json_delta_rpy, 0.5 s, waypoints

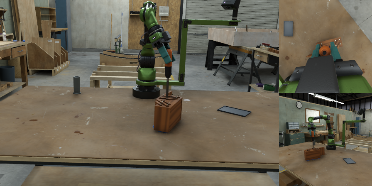R 475 88 295, 26 46 -85, 89 -46 2, 34. Camera 1688 -30 473, -97 -1 -26, -1 100 3

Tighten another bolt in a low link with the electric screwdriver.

{"arm": {"position": {"x": -0.2, "y": -1.3, "z": -4.3}, "grip": 0.00}}
